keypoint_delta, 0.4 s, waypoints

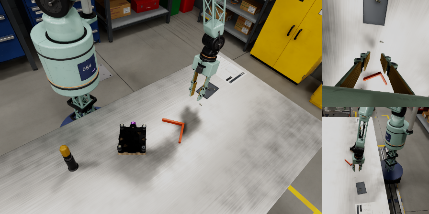R 300 909 880, -6 98 -19, 71 -9 -70, 44. Base. Camera 1011, 7 76 64, 100 -9 0

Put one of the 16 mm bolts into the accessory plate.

R507504497529503531480501501 B500500500
